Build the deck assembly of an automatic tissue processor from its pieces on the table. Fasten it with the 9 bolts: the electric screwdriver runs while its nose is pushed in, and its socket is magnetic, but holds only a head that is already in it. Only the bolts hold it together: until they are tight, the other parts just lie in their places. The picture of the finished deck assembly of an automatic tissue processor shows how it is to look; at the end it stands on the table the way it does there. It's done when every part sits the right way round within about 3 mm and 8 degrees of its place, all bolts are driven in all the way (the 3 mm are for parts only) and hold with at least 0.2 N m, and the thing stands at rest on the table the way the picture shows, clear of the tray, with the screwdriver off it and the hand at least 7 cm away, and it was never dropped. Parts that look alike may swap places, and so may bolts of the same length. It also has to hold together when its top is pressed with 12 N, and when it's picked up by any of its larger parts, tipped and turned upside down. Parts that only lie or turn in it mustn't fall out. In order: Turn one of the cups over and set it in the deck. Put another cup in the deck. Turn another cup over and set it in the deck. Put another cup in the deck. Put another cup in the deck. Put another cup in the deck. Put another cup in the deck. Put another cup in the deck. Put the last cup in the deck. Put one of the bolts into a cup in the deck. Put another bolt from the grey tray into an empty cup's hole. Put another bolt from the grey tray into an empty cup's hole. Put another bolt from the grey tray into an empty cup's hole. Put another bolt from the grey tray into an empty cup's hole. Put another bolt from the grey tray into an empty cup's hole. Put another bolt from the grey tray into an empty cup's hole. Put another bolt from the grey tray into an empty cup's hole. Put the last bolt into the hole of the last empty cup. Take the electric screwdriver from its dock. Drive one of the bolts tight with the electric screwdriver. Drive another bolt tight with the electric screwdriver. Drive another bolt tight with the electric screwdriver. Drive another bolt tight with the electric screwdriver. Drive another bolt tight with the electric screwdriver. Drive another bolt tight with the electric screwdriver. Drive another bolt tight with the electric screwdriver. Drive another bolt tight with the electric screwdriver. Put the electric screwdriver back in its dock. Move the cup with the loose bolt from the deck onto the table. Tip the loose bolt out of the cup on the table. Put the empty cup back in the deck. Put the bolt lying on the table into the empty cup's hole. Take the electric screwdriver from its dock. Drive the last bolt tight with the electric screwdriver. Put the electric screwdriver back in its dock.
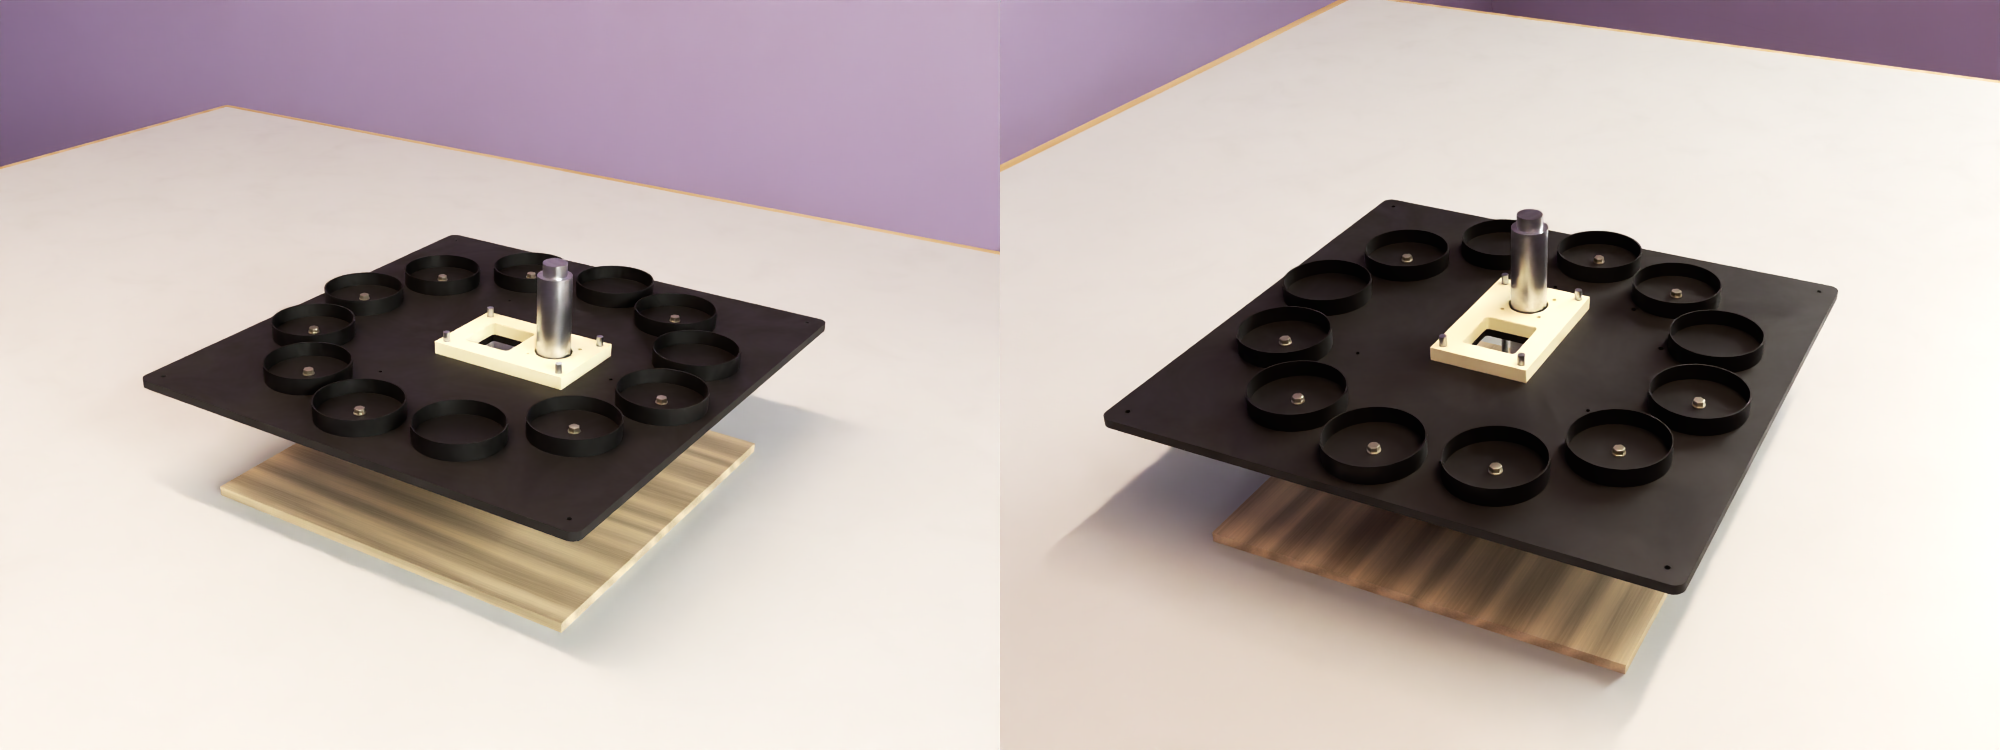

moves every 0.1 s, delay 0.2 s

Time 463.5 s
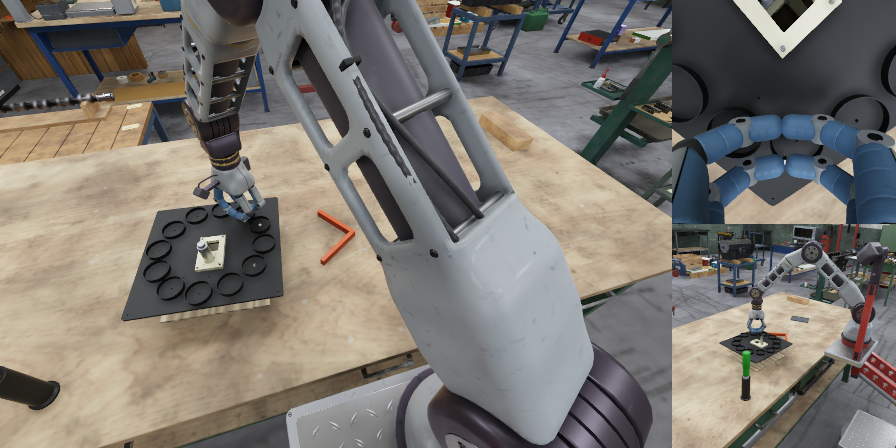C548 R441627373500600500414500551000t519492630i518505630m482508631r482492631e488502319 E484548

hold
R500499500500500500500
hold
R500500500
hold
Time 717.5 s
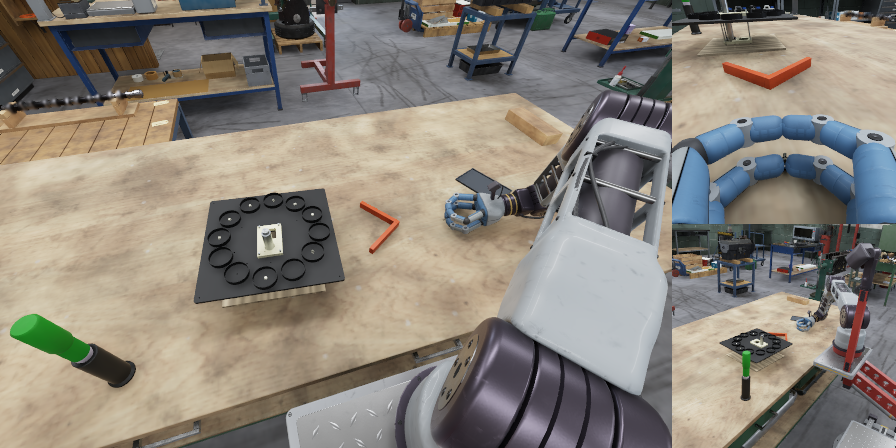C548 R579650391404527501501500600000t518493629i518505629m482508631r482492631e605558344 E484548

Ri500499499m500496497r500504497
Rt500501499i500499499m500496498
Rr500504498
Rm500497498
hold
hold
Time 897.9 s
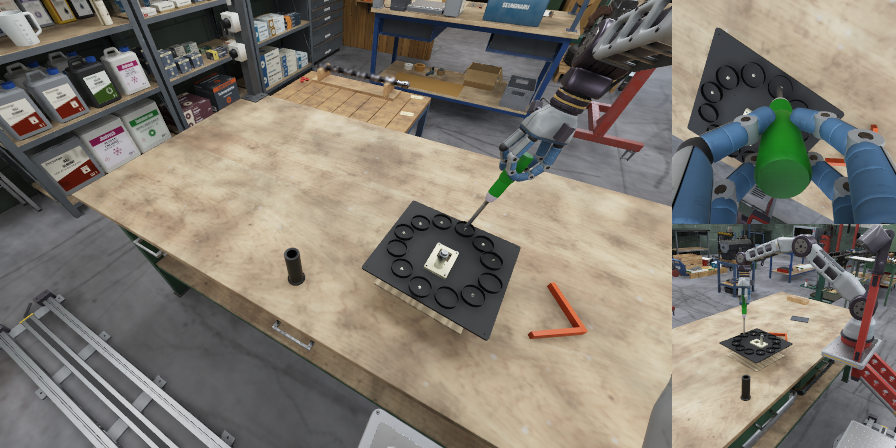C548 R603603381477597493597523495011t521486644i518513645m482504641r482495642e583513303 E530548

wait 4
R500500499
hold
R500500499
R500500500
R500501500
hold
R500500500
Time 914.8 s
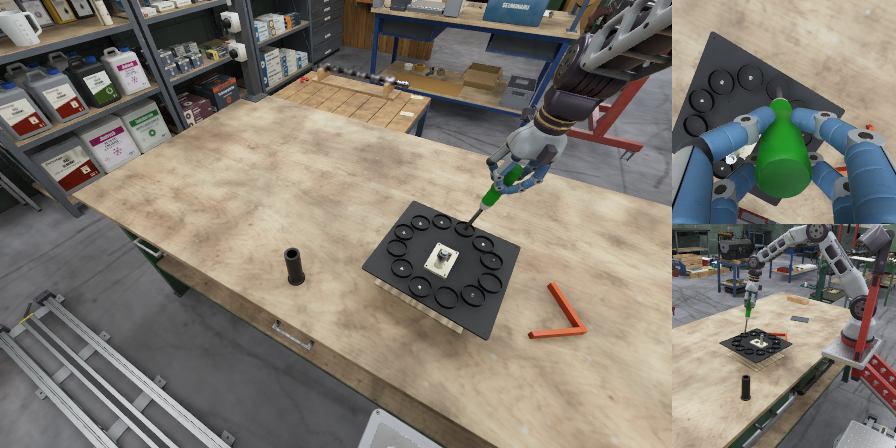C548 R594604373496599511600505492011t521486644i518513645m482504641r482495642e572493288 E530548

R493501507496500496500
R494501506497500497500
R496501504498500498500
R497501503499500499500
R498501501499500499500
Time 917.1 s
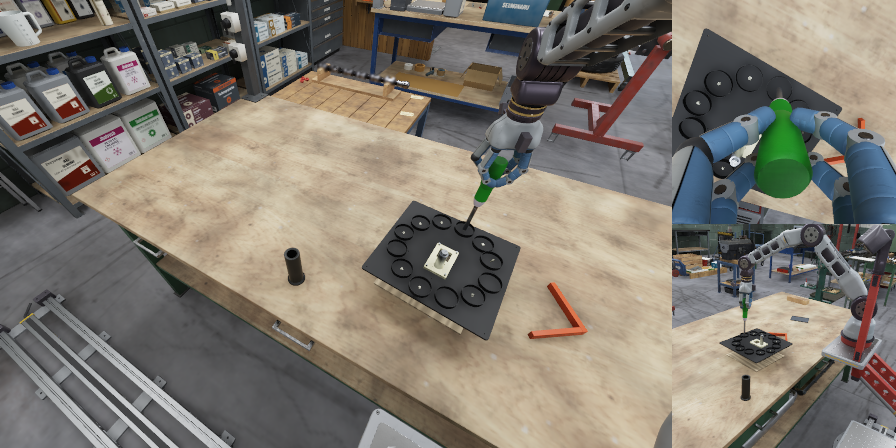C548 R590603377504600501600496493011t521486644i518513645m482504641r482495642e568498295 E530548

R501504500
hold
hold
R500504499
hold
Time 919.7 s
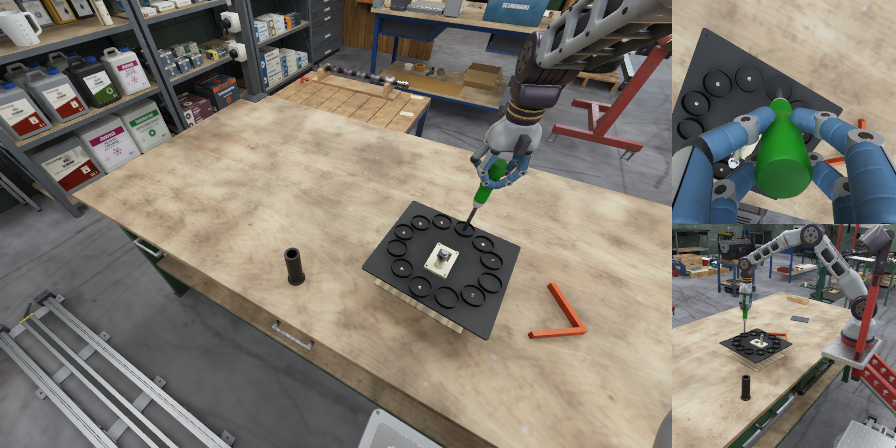C548 R590604377504600502600496493011t521486644i518513645m482505641r482495642e568498295 E530548

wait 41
R500500499
R500496499
R500495500
R501495500
R500492500
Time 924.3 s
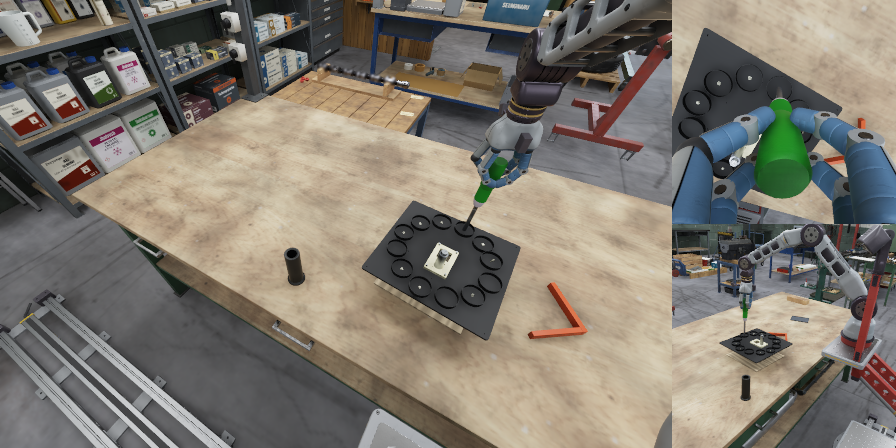C548 R590603377504600501600496493011t521486644i518513645m482504641r482495642e568498295 E530548

R500489499
R498488496500500498500
R496489491500500495500
R492488483500500491500
R489491476500500488500
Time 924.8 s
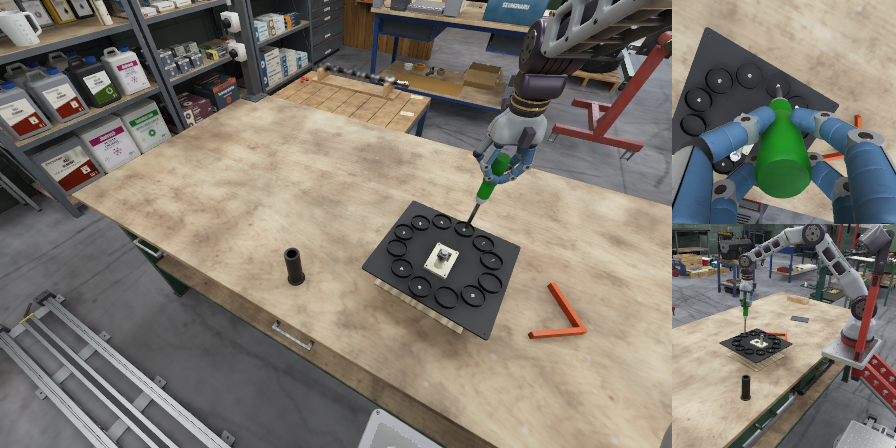C548 R589600376506600501600494493011t521486644i518513645m482504641r482495642e567496293 E530548

R487500473500500487500
R488508474500501487500
R490512480500501489500
R493511486500500493500
R497506493500500496500
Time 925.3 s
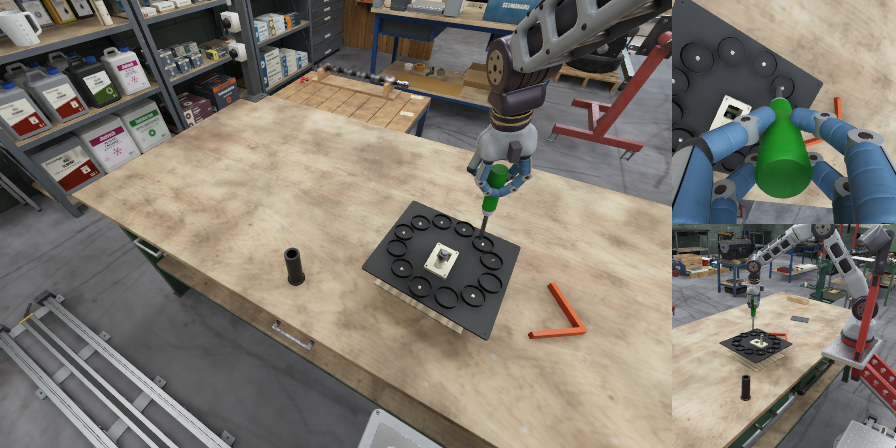C548 R584600363528596501596473492011t521486644i518513645m482504641r482495642e559488284 E530548

R499501497
hold
hold
hold
hold
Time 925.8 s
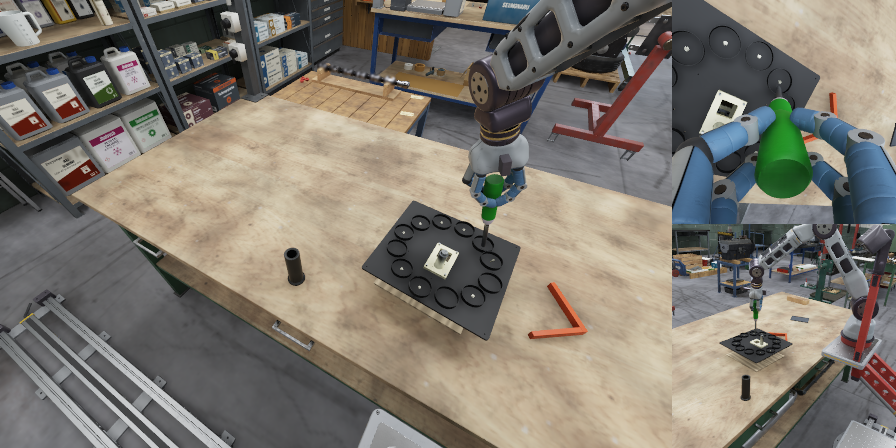C548 R583602361533595501594468492011t521486644i518513645m482504641r482495642e556487284 E530548

hold
hold
hold
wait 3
R504499496502500502500
R509498492504500505500
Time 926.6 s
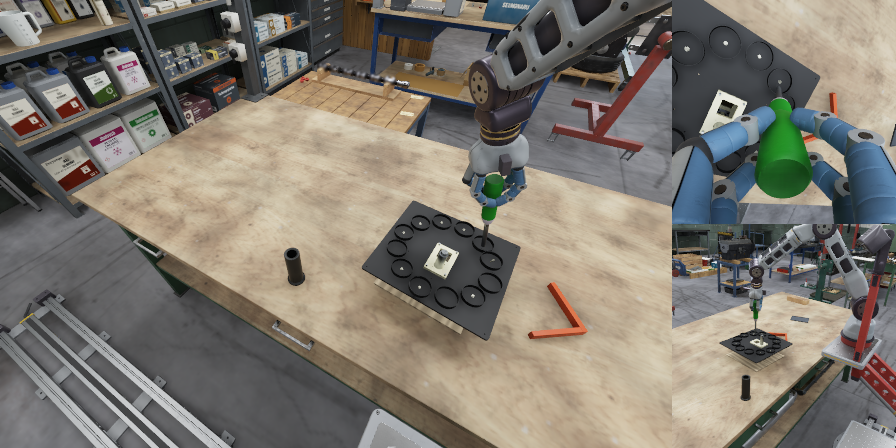C548 R583602361533595501594468492011t521486644i518513645m482504641r482495642e556487284 E530548

R514497488506499507500
R515498488507499508500
R516498487507499508500
R516499488507499508500
R516500487507499509500
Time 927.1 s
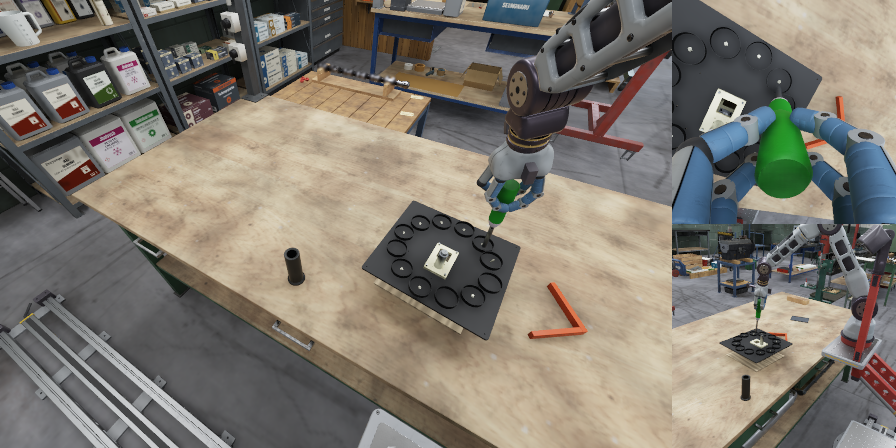C548 R589602356522597510597479490011t521486644i518513645m482504641r482495642e560483277 E530548

R516500486507498509500
R515501487506498508500
R513501490505499506500
R508501495503499503500
hold
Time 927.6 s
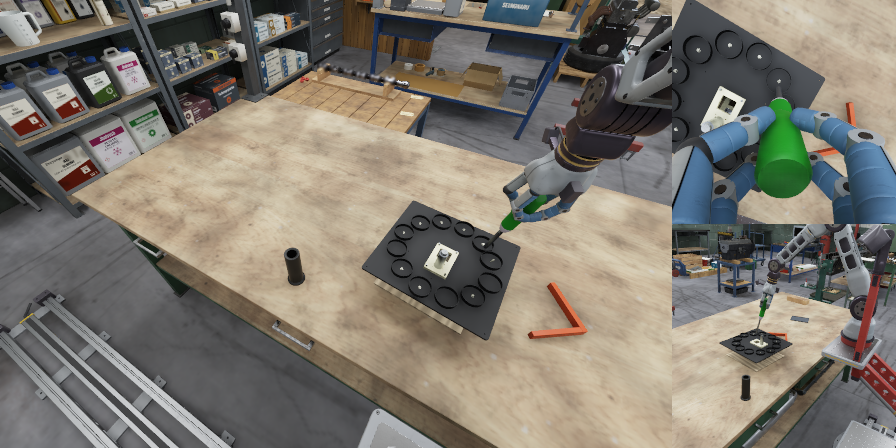C548 R596602350507597523599495491011t521486644i518513645m482504641r482495642e567480269 E530548

hold
hold
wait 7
R499499501
R496498503500501498500
R493498505500501497500
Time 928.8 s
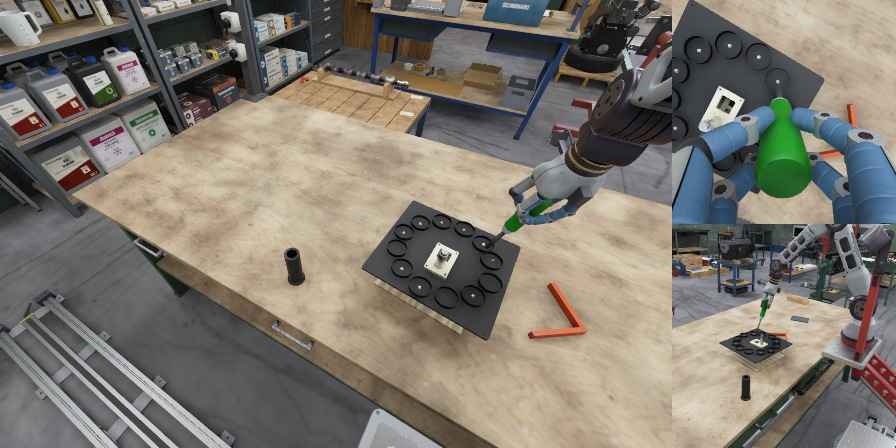C548 R598602349506597524600496492011t521486644i518513645m482504641r482495642e568479268 E530548

R492498506500501496500
R493500506500501496500
R493500506500501496500
R496500505
R498500503
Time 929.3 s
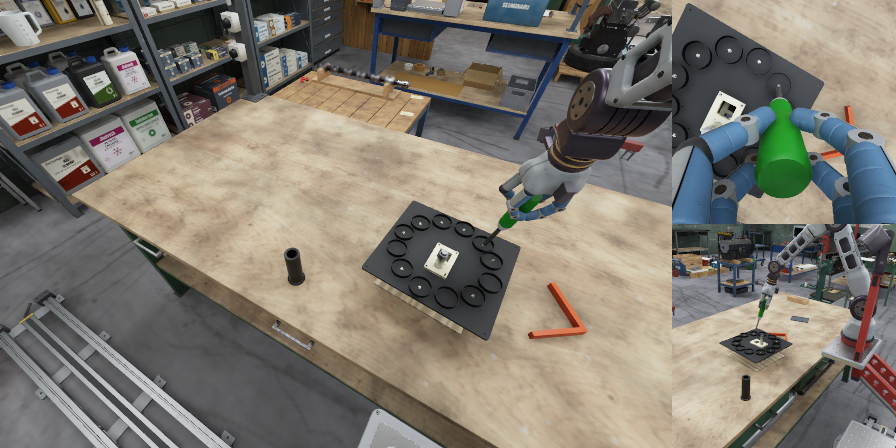C548 R594602352512596524599490490011t521486644i518513645m482504641r482495642e566479269 E530548

R499500501500500499500
hold
hold
hold
hold
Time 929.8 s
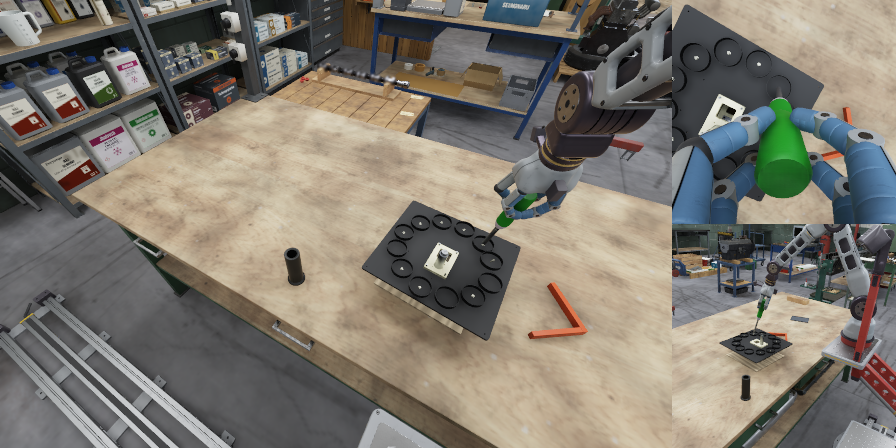C548 R594603353514596523599488490011t521486644i518513645m482504641r482495642e565480270 E530548

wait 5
R501500500
hold
hold
R500500499
R500501499
R500501500
hold
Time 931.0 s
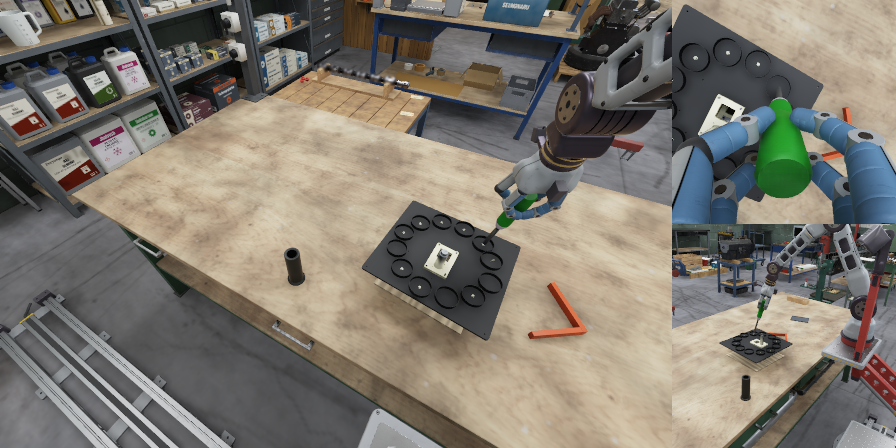C548 R594603353514596524599488490011t521486644i518513645m482504641r482495642e565480271 E530548

R500500500
hold
R500501500
hold
R500501500
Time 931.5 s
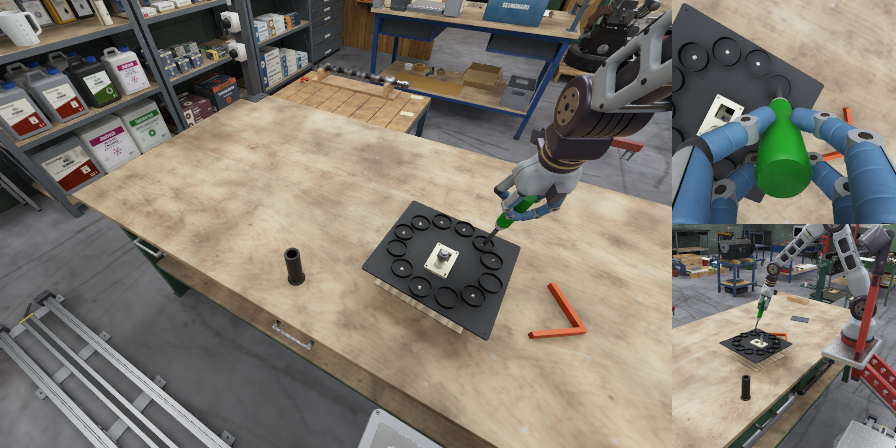C548 R594604353514596524599488490011t521486644i518513645m482504641r482495642e565480271 E530548

hold
hold
R500500500
hold
hold
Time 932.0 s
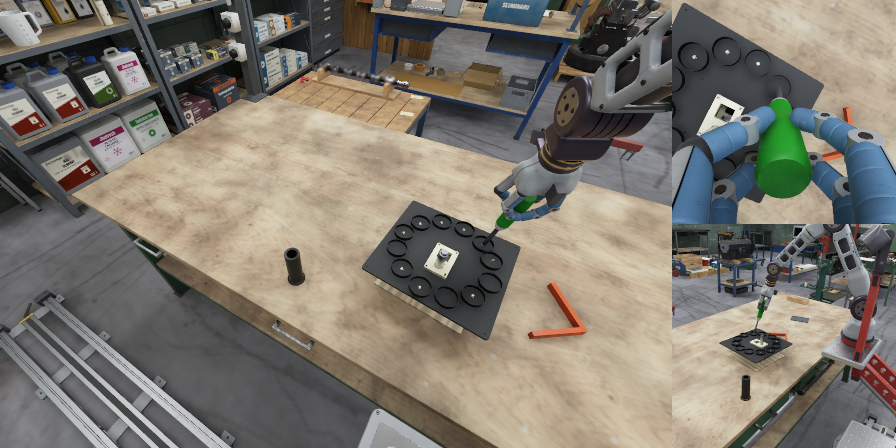C548 R594604353514596524599488490011t521486644i518513645m482504641r482495642e565480271 E530548

hold
hold
hold
hold
hold
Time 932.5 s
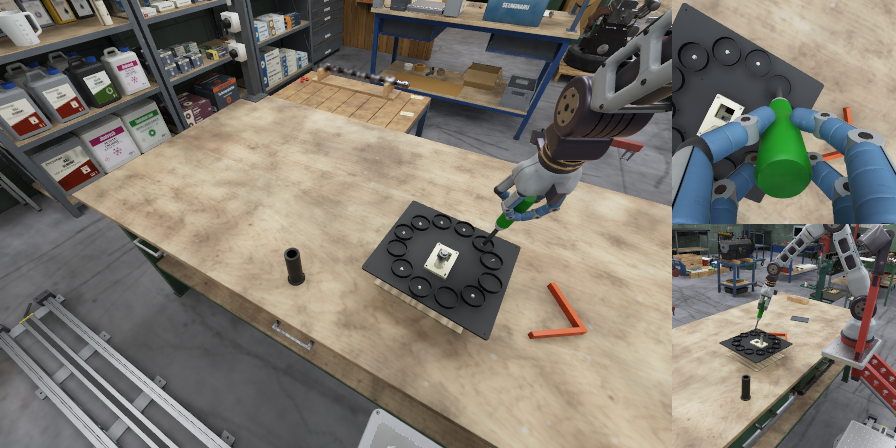C548 R594604353514596524599488490011t521486644i518513645m482504641r482495642e565480271 E530548

hold
R500501500
R500502501
R500503501
R500504501
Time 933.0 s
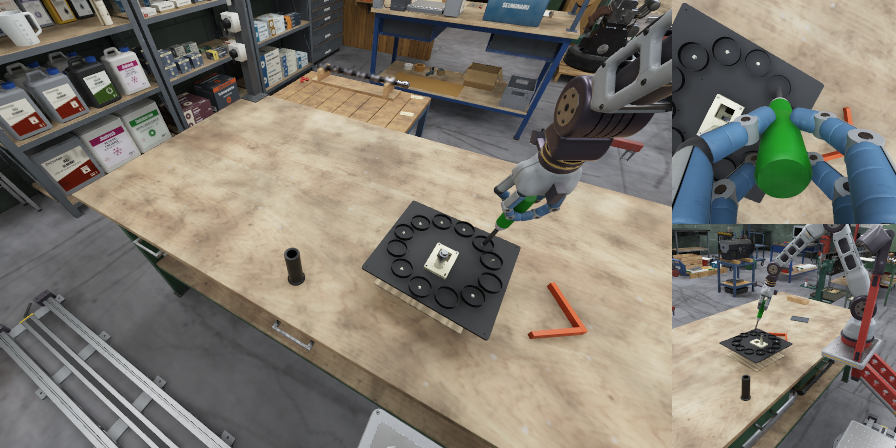C548 R594604353514596524599488490011t521486644i518513645m482504641r482495642e565480271 E530548

R500504501
hold
hold
hold
R500502500
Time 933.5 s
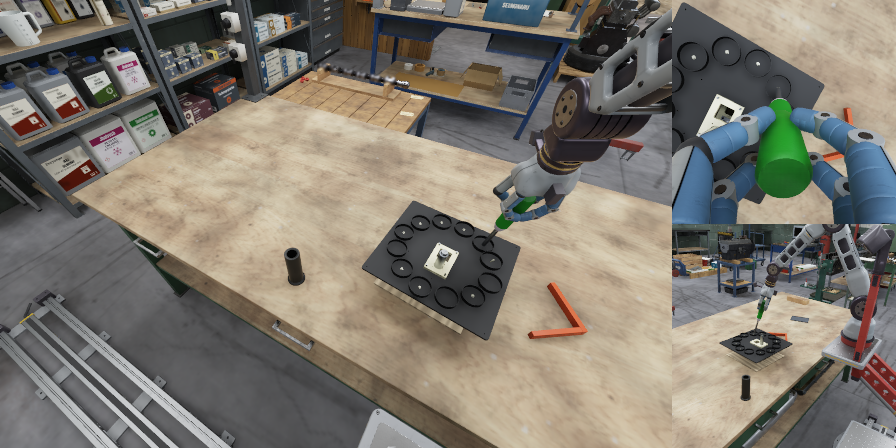C548 R594605353514596523599488490011t521486644i518513645m482505641r482495642e565481272 E530548

R500500499
hold
R500500500
hold
hold
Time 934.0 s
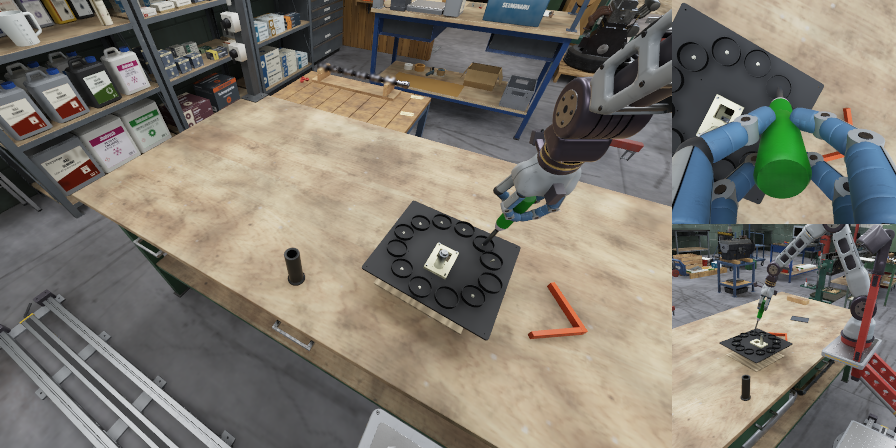C548 R594604353514596524599488490011t521486644i518513645m482504641r482495642e565480271 E530548

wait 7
R500500500
R500497500
R499495499
R499493498
R499494496
R499496492500500501500
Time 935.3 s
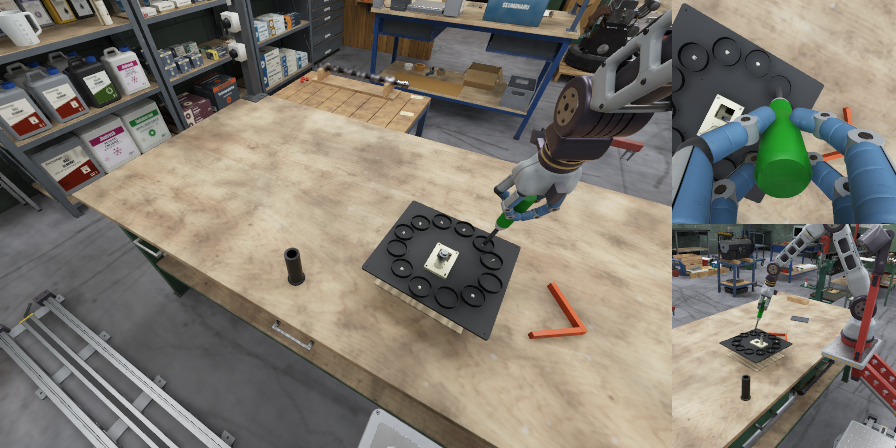C548 R594603353514596524599488490011t521486644i518513645m482504641r482495642e565480271 E530548

R499499490
R499499493
hold
hold
hold
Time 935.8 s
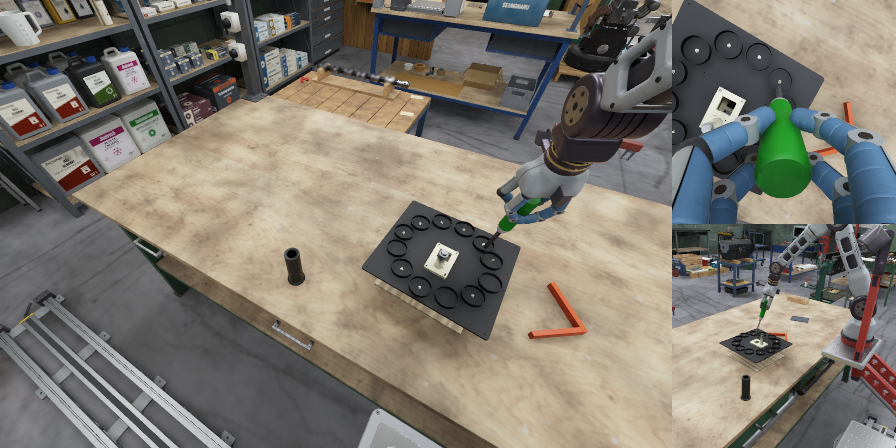C548 R593602349513596523599489490011t521486644i518513645m482504641r482495642e564478268 E530548

hold
hold
hold
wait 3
R502499500500500501500
R505499501501499503500
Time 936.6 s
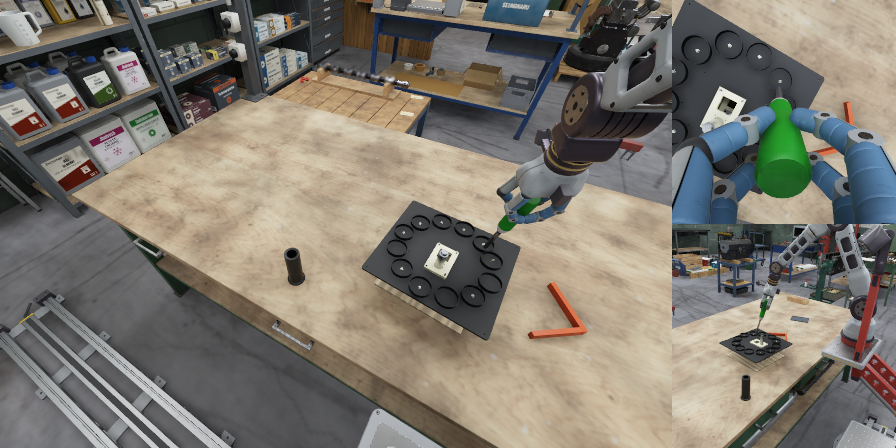C548 R593602349513596523599489490011t521486644i518513645m482504641r482495642e564478268 E530548

R508499502501499504500
R509498502501499504500
R510499502500499505500
R511500503500499505500
R512501503501499505500
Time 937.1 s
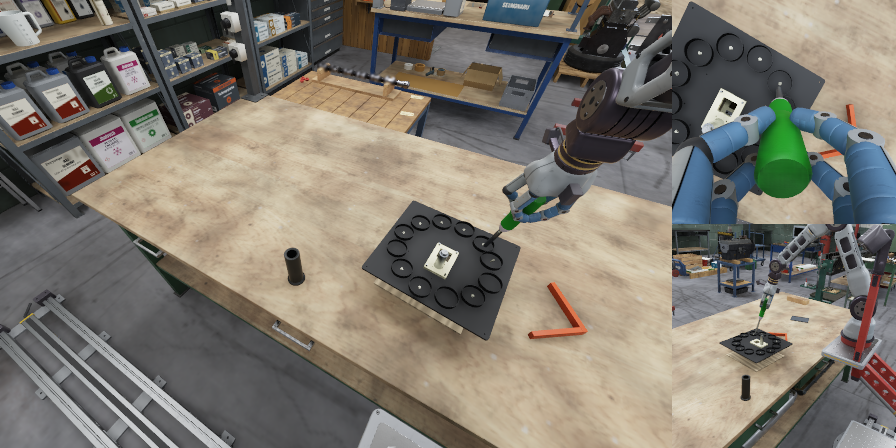C548 R596602350508597524599494491011t521486644i518513645m482504641r482495642e567479268 E530548

R510500503501498506500
R510500503501498505500
R508501503501499504500
R506501501500500503500
R503500501500500502500
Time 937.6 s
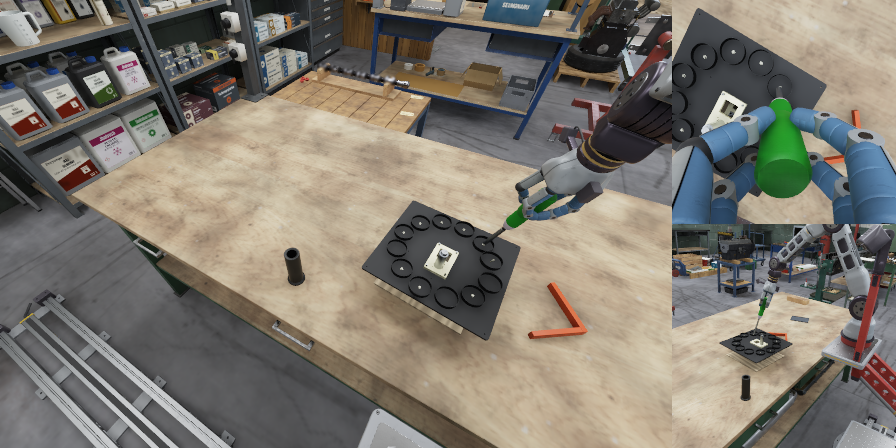C548 R601602352498597525600504494011t521486644i518513645m482504641r482495642e572481270 E530548

R502500500
hold
hold
hold
hold
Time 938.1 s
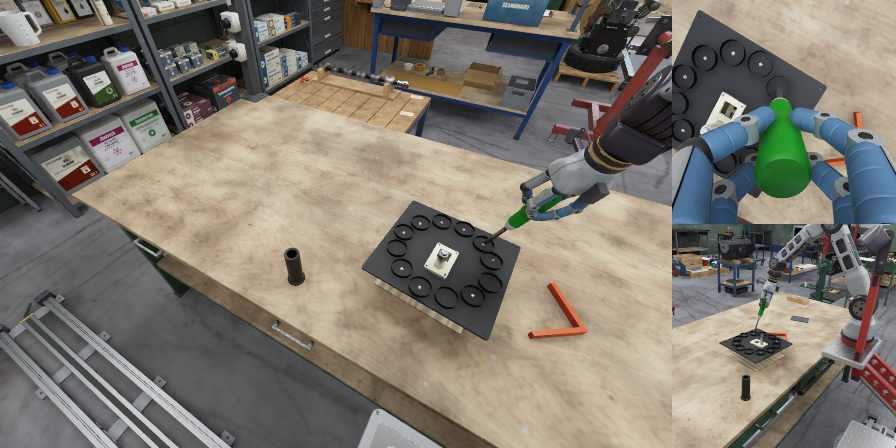C548 R603603352495597525600507494011t521486644i518513645m482504641r482495642e574482271 E530548

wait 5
R499499501
hold
R499500500
hold
R500501500
hold
R500500500
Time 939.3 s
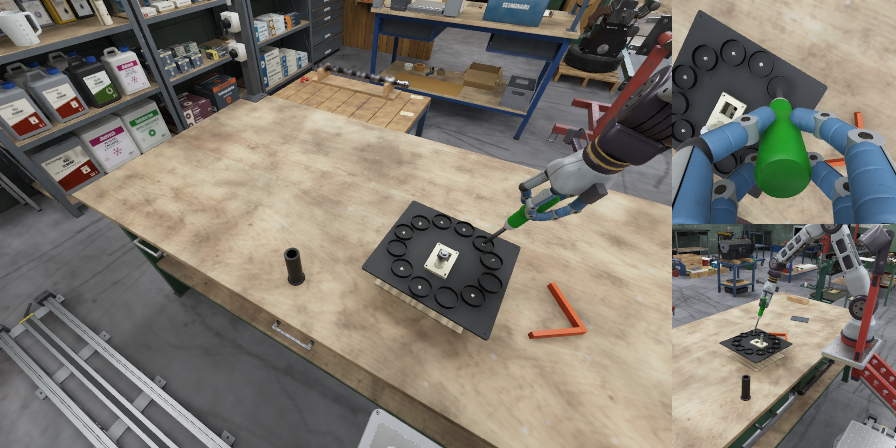C548 R602603352495597525600507494011t521486644i518513645m482504641r482495642e574482271 E530548

R500500500
hold
R500500500
R500500500
hold
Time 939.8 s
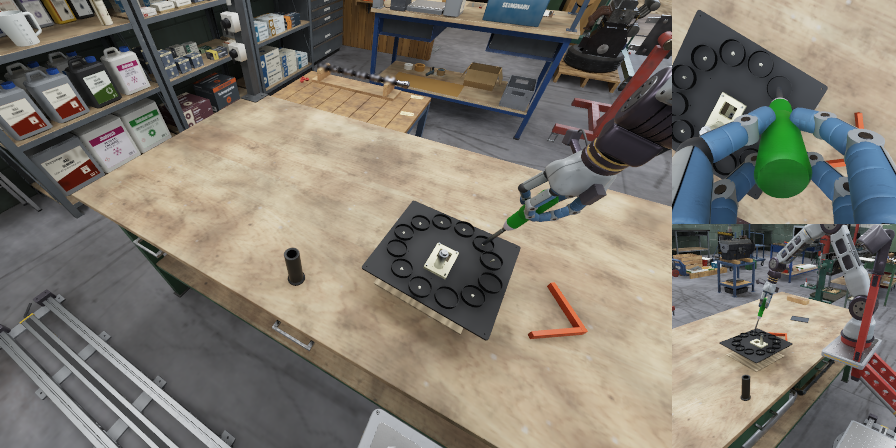C548 R603604353495597525600507494011t521486644i518513645m482504641r482495642e574483272 E530548

R500501500
hold
R500500500
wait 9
R500502500
R500503500
R499504501
hold
R499503501
hold
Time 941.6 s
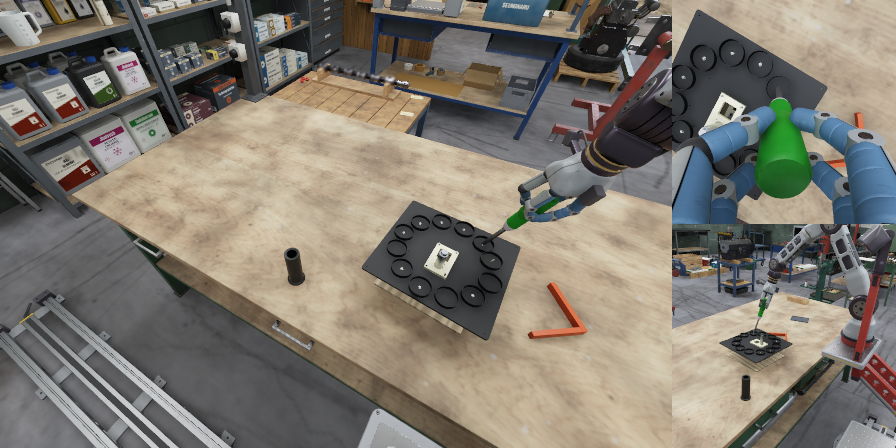C548 R603605353495597526600507494011t521486644i518513645m482504641r482495642e575483272 E530548

hold
hold
R500500500
R500499499
hold
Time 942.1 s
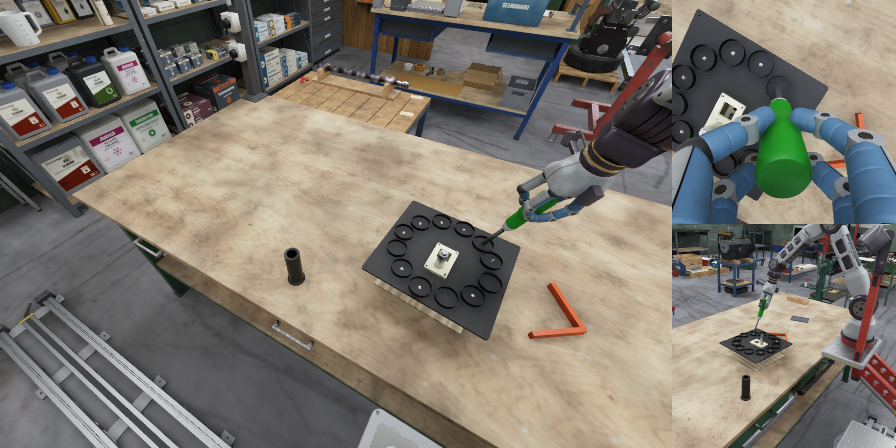C548 R602605353495597526600507494011t521486644i518513645m482504641r482495642e575483272 E530548

hold
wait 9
R500500501
R499499505498500499500
R496498511494500498500
R494498515492500497500
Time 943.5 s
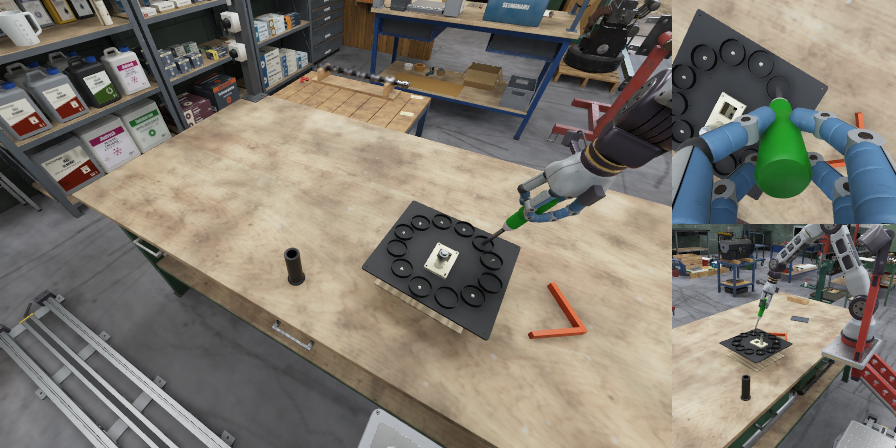C548 R602604353495597526600507494011t521486644i518513645m482504641r482495642e574483272 E530548

R494499515492500496500
R494499514492500496500
R494500514492500497500
R495500513493500498500
R496500511494500498500
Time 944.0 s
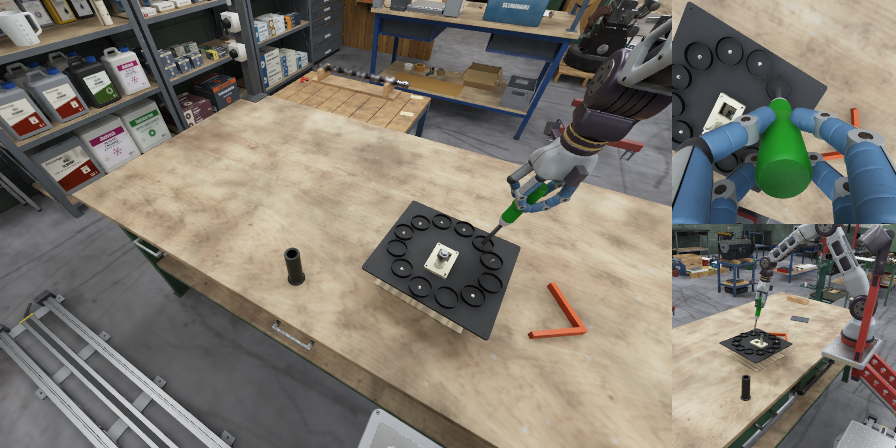C548 R600603359500599513600501494011t521486644i518513645m482504641r482495642e572486279 E530548

R496501509495500498500
R497501507496500498500
R498500505
R498500503498500499500
R499500502
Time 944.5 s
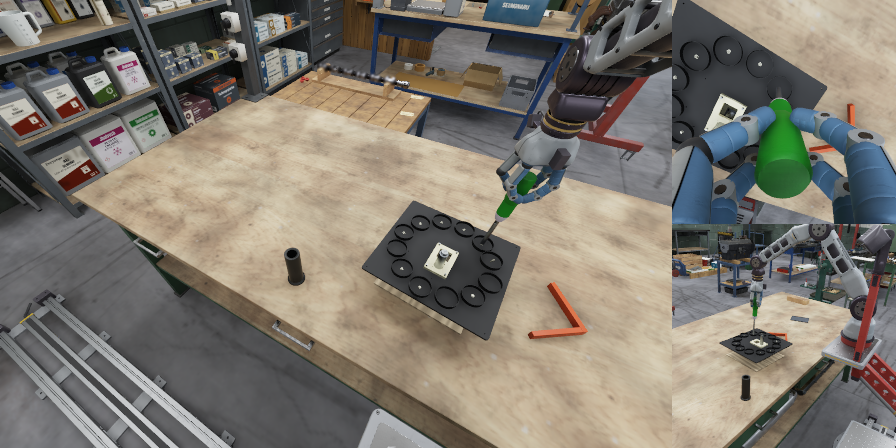C548 R598603364504600502600496494011t521486644i518513645m482504641r482495642e571491286 E530548

hold
hold
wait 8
R500498500
hold
R501498500
